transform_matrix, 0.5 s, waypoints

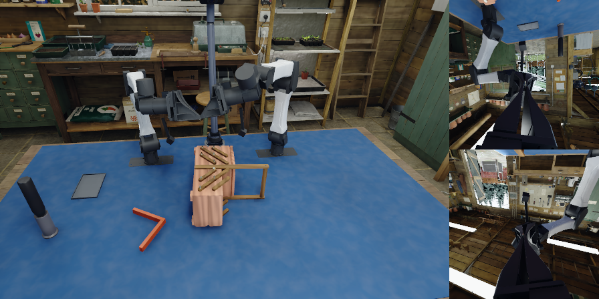R 274 -93 320, 28 95 12, -92 30 -25, 1. L 279 -69 328, -23 -93 -29, 92 -31 25, 6. Camera 1113 -134 744, -82 14 -55, 15 99 2
right matrix: 0.269 -0.922 0.280 0.274 0.040 0.301 0.953 -0.093 -0.962 -0.245 0.117 0.320; gripper: 0.001
left matrix: 0.323 0.918 -0.231 0.279 0.208 -0.306 -0.929 -0.069 -0.923 0.252 -0.290 0.328; gripper: 0.006

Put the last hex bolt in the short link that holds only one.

right gripper: 0.016
left gripper: 0.000
